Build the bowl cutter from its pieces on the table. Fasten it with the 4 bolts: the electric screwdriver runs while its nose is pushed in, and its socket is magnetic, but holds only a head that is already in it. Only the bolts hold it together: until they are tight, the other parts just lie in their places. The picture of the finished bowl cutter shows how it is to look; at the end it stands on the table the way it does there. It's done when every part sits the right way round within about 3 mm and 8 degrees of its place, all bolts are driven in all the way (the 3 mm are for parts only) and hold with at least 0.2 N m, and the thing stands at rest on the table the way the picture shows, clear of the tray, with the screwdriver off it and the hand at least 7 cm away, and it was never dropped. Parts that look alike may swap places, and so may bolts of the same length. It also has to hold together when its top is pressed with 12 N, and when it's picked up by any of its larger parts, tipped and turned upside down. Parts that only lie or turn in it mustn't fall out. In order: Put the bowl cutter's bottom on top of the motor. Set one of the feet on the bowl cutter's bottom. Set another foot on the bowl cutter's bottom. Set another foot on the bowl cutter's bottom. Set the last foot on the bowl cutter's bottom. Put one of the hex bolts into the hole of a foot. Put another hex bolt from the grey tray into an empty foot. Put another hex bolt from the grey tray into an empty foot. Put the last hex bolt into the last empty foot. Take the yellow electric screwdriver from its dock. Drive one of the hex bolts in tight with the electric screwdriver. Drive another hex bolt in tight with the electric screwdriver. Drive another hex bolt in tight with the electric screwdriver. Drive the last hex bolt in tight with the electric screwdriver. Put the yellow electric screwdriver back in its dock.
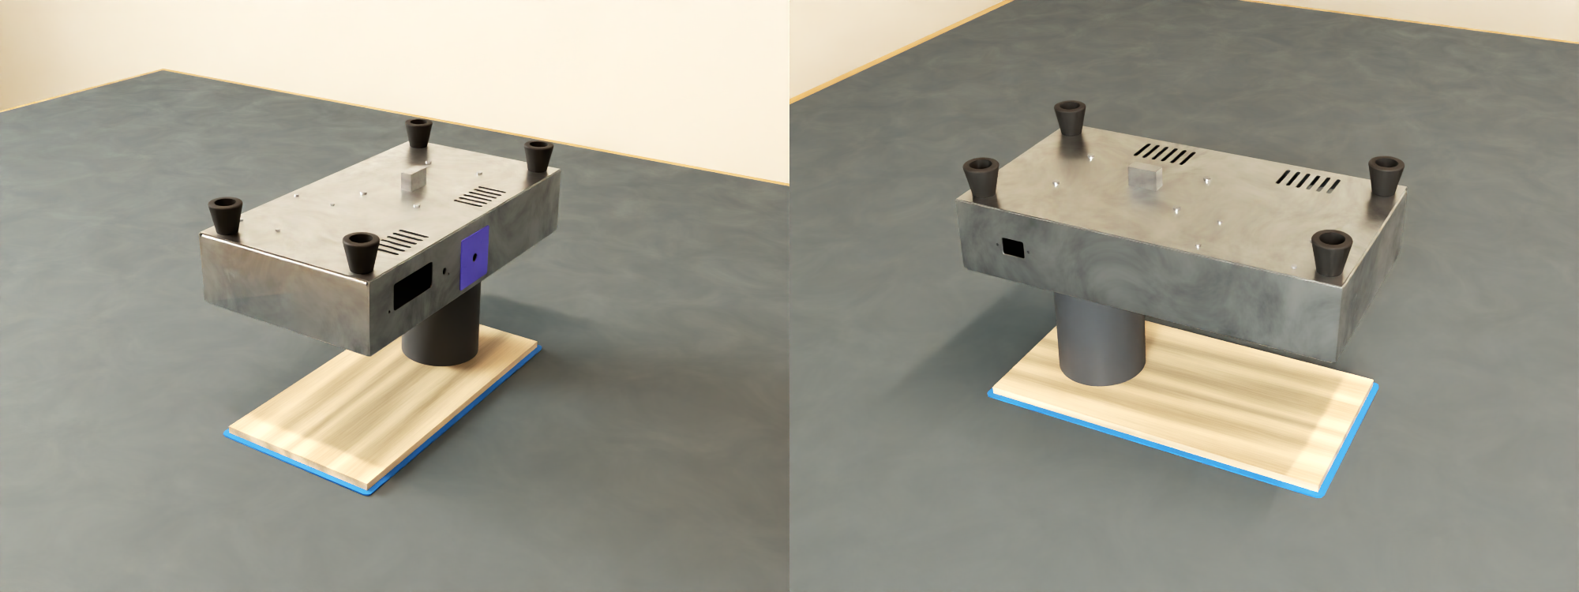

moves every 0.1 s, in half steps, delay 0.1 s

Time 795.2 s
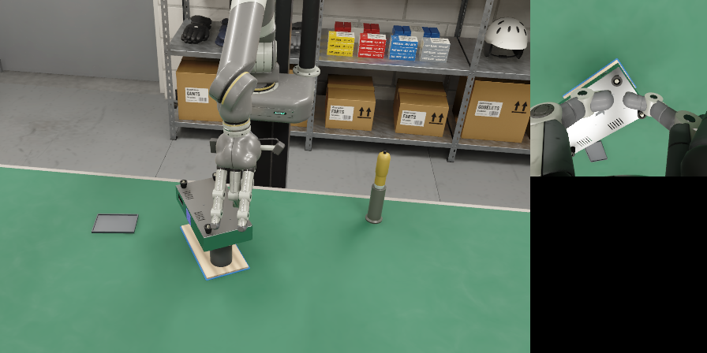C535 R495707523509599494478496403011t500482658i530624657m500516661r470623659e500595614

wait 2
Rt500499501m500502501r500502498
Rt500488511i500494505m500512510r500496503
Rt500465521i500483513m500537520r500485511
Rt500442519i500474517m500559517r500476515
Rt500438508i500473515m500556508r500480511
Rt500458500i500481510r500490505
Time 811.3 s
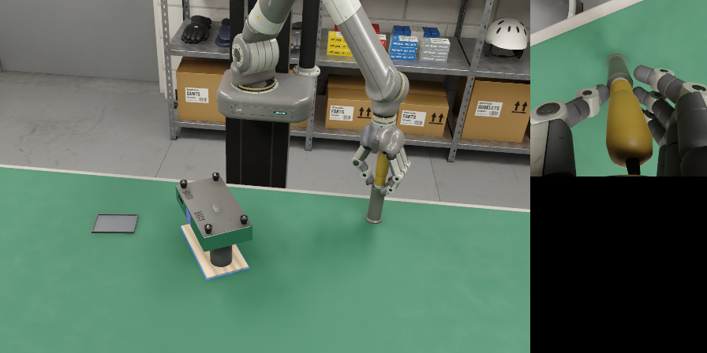C535 R584727573506600498588494454026t500478672i530526676m500527676r470526676e527593625

R502500501t500490504i500503502m500504502r500503502
Rt500497502i500503501m500500501r500503501
Rt500509498i500496499m500495499r500495499
Rt500517495i500492498m500491498r500491498
hold
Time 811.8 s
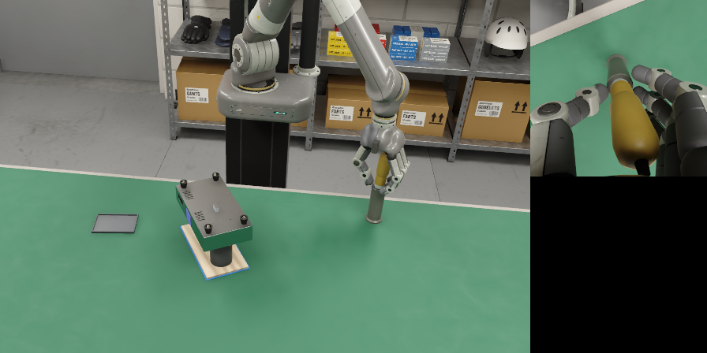C535 R584727573506600498588494454029t500476675i530525677m500528678r470524677e527593625

Rt500512496i500494499m500491498r500494499
Rt500511496i500495499m500490497r500496499
Rt500511496m500489497
Rt500512496m500488497r500498500
R503498499t500509497m500491498
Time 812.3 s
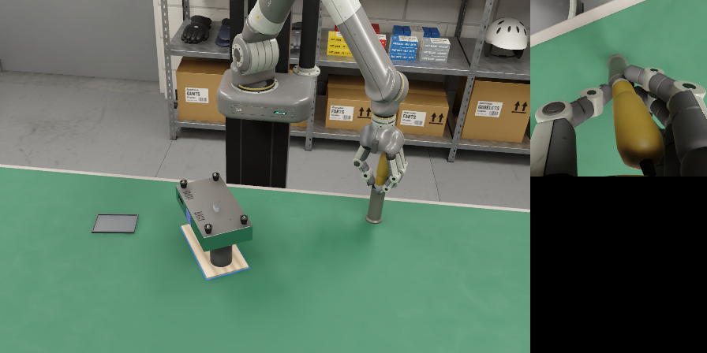C535 R584727573506600498588494454023t500481674i530515675m500527678r470515675e527593625

Rt500512496m500488497
Rt500520491i500495498m500483495r500495498
Rt500521491i500494499m500482495r500494498
Rt500522490i500494498m500481494r500494497
Ri500496499m500480494r500496499
Ri500497499m500479494
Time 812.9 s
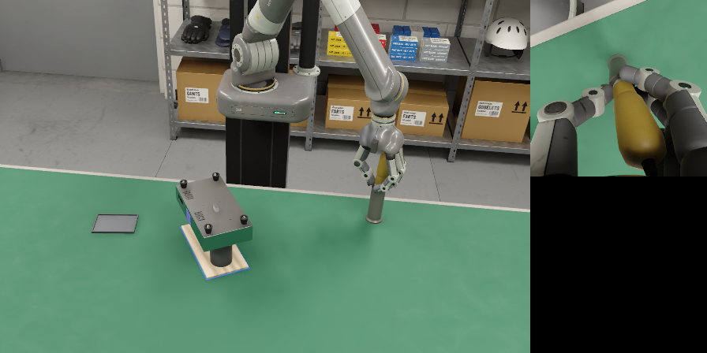C535 R583727574506600498588494454022t500483674i530509674m500528678r470509673e527593626

Ri500498500
Rt500521490r500499500
Rr500499500
Rm500478494
Rr500499500
hold
Rt500522490i500499500
Rm500478493
hold
Rm500477493
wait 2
R504496498
R506490499
R506478499t500522490r500499500
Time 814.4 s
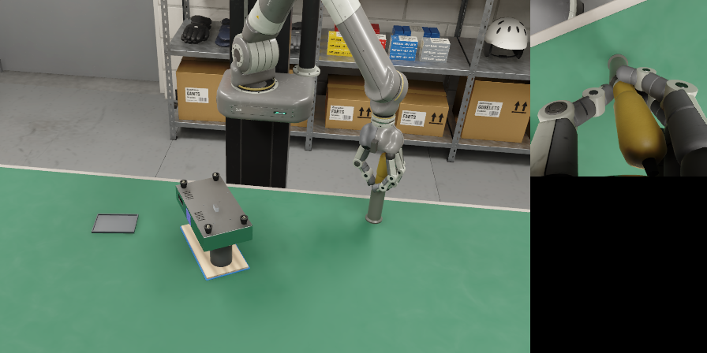C535 R583727574506600498588494454022t500483674i530506673m500528679r470506673e527592626

R504458498
R501438498i500499500m500475492
R498416499m500474492r500499500
R498400499
R498394499
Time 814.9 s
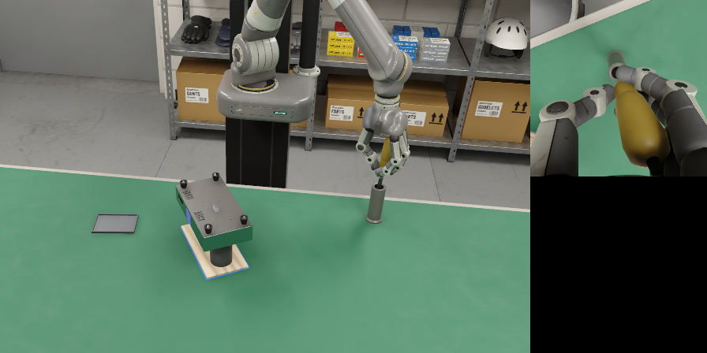C535 R584711573506600498588494454022t500484674i530505673m500529679r470505673e523589632

R492400495i500499500r500499500
R464428475502498501500t500521491
R434456455500494500500
R417474445501486498500m500473492
R412480444501478498500t500521490i500499500m500472491r500499500
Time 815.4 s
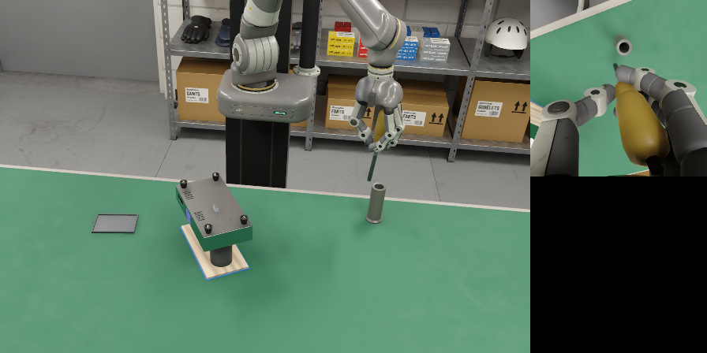C535 R574691566506600498590493457022t500485675i530504673m500530679r470504673e515584640

R413486443501474498500m500471491
R414486441501474498500
R414486441501474498500t500521490r500499500
R415486444501474498500i500499500m500470490
R415488444499474497500
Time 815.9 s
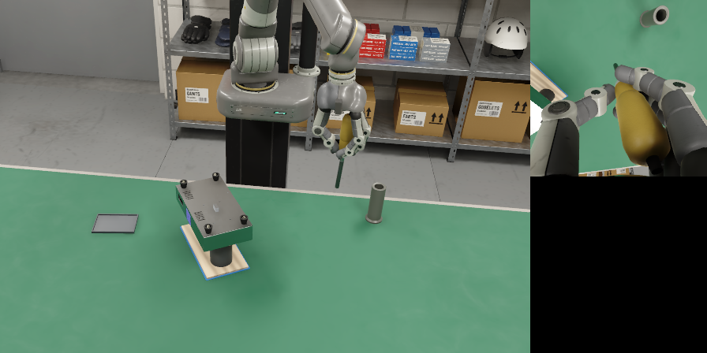C535 R550687550509600501598492480022t500485675i530504673m500530679r470503673e509584636

R413488443499474497500
R413488443501474498500
R415488444501474498500
R416490446499474497500
R416488446499474497500
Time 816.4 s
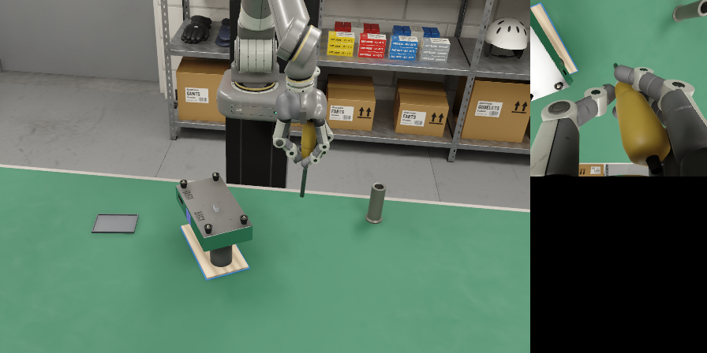C535 R526684534511599504599489506022t500485675i530503673m500530679r470503673e502588627

R412488444498474499500
R413492443500476500500
R420494447501480498500
R427498451499484497500
R441504462
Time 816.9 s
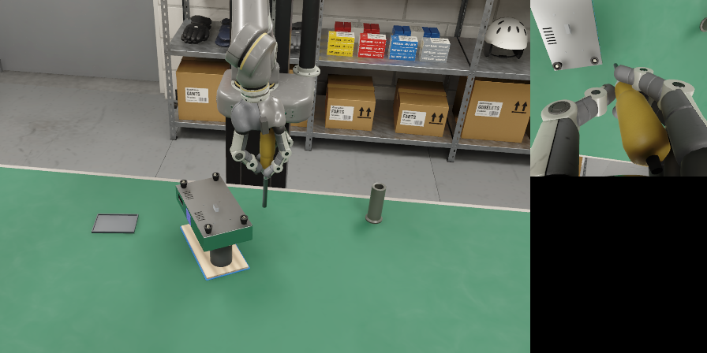C535 R503682519512599507595487527022t500485675i530503673m500530679r470503673e494595614

R458510473
R479514484499500502500
R493514496
R500506500
hold
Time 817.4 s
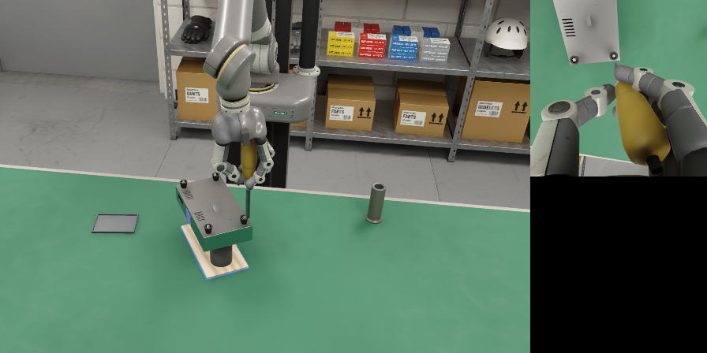C535 R496686514511599507595487530022t500485675i530503673m500530679r470503673e491600608

hold
Rm500469490
R499498502
hold
hold
hold
hold
hold
hold
hold
Rt500520491
hold
Rm500469489
Rt500521490
Ri500499499r500499499
hold
Rr500499500
hold
hold
hold
hold
hold
hold
hold
hold
hold
Rm500468489
hold
hold
Rt500520491
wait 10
R500498504
R497500508
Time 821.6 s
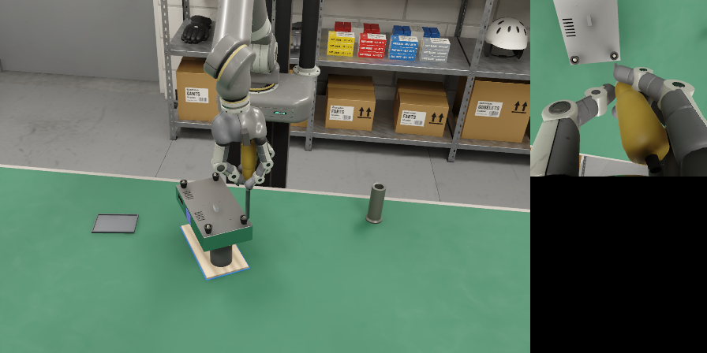C535 R495686514511599507595487530022t500485675i530502672m500530680r470502673e491599608

R494500513
R493500515502500501500
R496502514
R497504512
R497504508
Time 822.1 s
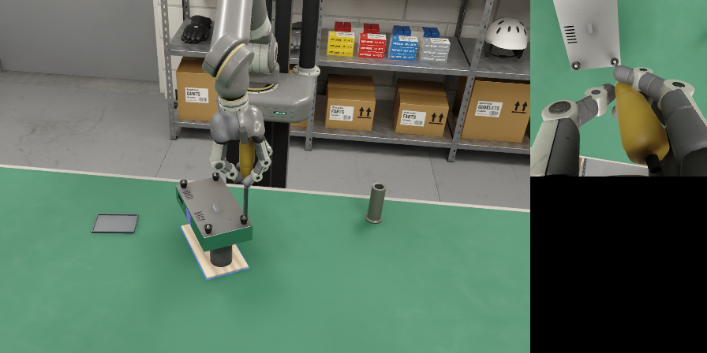C535 R494687517511599507595488529022t500485675i530502672m500530680r470502673e490598610

R497502505m500468488
R499502502
hold
hold
hold
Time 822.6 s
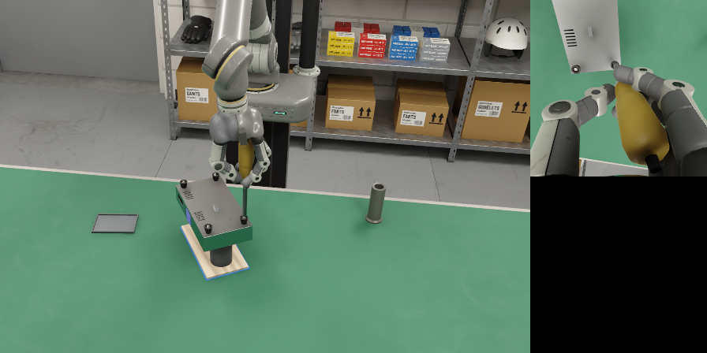C535 R494688519511599508595488529022t500485675i530502672m500530680r470502673e490597611

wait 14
R498498499m500467488
hold
hold
hold
hold
hold
hold
R500498500
hold
hold
hold
hold
hold
hold
hold
hold
hold
Rt500519492
hold
Rm500467487
R500500500t500520491
